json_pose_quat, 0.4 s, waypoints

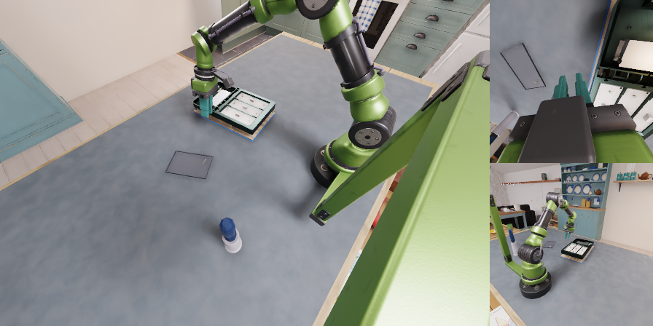R 477 159 94, -3 22 -97, 41 -89 -21, 18. Camera 27 448 533, 36 -41 -84, -75 -67 0
{"arm": {"position": [0.477, 0.159, 0.094], "rotation": [0.112, -0.971, -0.209, -0.010], "gripper": 0.018}}

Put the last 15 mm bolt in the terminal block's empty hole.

{"arm": {"position": [0.438, 0.214, 0.087], "rotation": [0.123, -0.885, -0.447, -0.037], "gripper": 0.015}}
